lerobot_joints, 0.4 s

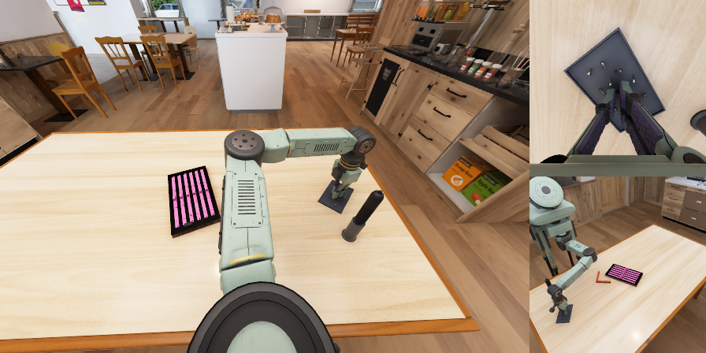R joints -11 97 96 91 82 83 -5, 686 -309 21, -1 0 -100, -96 -28 1, 6. Torso joints 600. Base. Head -2 45. Camera 237 -3 572, 71 -2 -71, -4 -100 0
{"j1.pos": -11.3, "j2.pos": 97.4, "j3.pos": 96.3, "j4.pos": 90.8, "j5.pos": 82.0, "j6.pos": 83.5, "j7.pos": -5.1, "grip.pos": 5, "t1.pos": 600.2, "forward.pos": 0.0, "left.pos": 0.0, "turn_left.pos": 0.0, "pan.pos": -2.0, "tilt.pos": 45.1}

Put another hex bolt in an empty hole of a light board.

{"j1.pos": -16.6, "j2.pos": 99.4, "j3.pos": 94.4, "j4.pos": 96.2, "j5.pos": 80.5, "j6.pos": 84.4, "j7.pos": -4.4, "grip.pos": 5, "t1.pos": 600.3, "forward.pos": 0.0, "left.pos": 0.0, "turn_left.pos": 0.0, "pan.pos": -2.0, "tilt.pos": 45.1}
